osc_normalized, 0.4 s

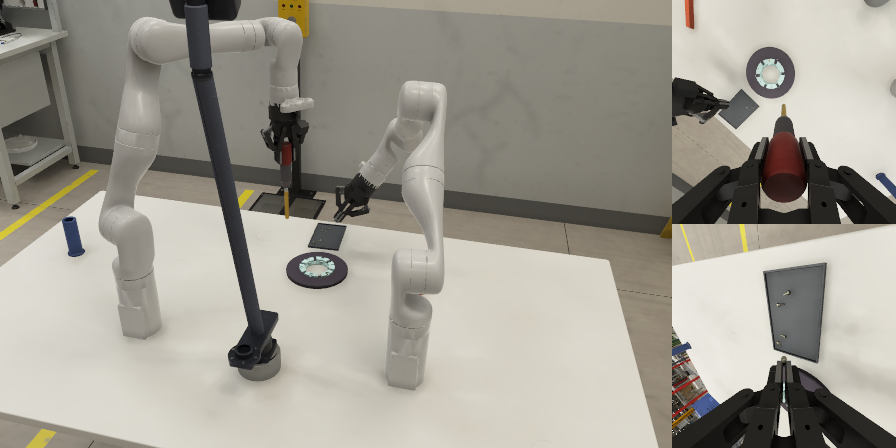R 585 -52 100, -18 54 -82, -3 -84 -54, 2. L 427 67 352, 0 0 -100, -77 64 0, 34. Camera -1001 -411 991, 85 20 -49, 24 -97 2

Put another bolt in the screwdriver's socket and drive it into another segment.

[-0.160, -0.172, 0.013, 0.212, -0.212, 0.359, 0.99, 0.000, 0.000, 0.000, 0.000, 0.000, 0.000, 0.43]
